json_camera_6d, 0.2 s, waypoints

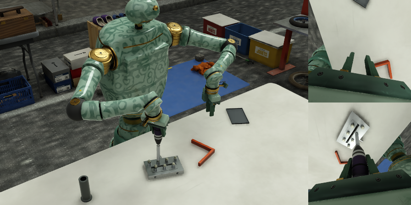R 21 131 1530, 16 63 76, -89 -23 38, 37. L 286 47 1799, 1 84 54, 30 51 -81, 32. Base. Camera 1132, -1 -84 -54
{"right": {"position": [0.021, 0.131, 1.530], "rotation": [-0.415, 0.742, -0.526, -0.895, -0.229, 0.383], "gripper": 0.037}, "left": {"position": [0.286, 0.047, 1.799], "rotation": [0.954, -0.169, 0.246, 0.298, 0.509, -0.807], "gripper": 0.032}, "base": [0.000, 0.000, 0.000]}

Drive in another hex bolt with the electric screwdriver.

{"right": {"position": [0.021, 0.131, 1.531], "rotation": [-0.419, 0.742, -0.523, -0.894, -0.235, 0.382], "gripper": 0.027}, "left": {"position": [0.286, 0.047, 1.798], "rotation": [0.954, -0.168, 0.248, 0.300, 0.510, -0.807], "gripper": 0.032}, "base": [0.000, 0.000, 0.000]}
